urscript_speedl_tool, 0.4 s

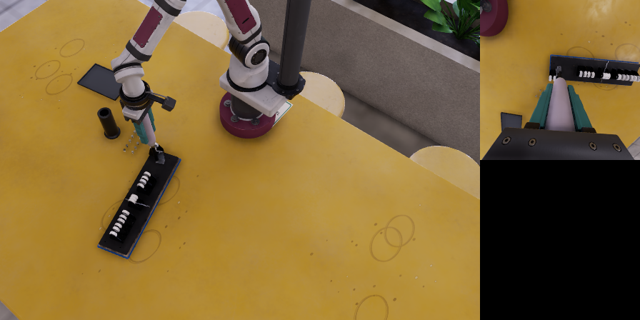R -234 960 662, 0 100 1, -37 1 -93, 29. Camera 1875, 0 85 52, 100 0 0

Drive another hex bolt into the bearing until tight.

speedl(in_tool([-0.051, 0.009, -0.105, 0.00, 0.00, -0.11]), a=5)
rq_move(255)
